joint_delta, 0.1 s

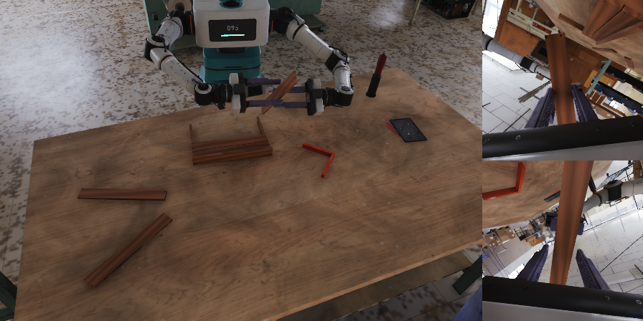R joints 97 15 -108 56 19 54 -65, 584 130 1025, -5 100 -5, -82 -1 57, 62. L joints 58 46 -51 71 157 -72 -50, 551 134 977, 4 -100 6, 82 0 -57, 41. Torso joints 227. Base. Camera 1585 -82 1693, -71 6 -70, 8 100 0

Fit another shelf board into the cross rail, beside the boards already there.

R500502501507500492499500 L499500500500500500499490 B500500500
